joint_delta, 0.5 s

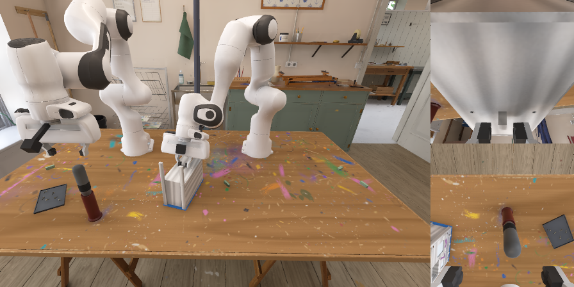R joints 4 2 0 121 0 58 5, 607 -316 303, 0 0 -100, 0 -100 0, 80. L joints 59 12 -16 142 -52 10 -101, 413 -21 142, 39 -11 -91, 28 96 0, 22. Camera 1107 108 591, -89 0 -45, -1 100 1

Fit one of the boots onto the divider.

L461381553550719618356508
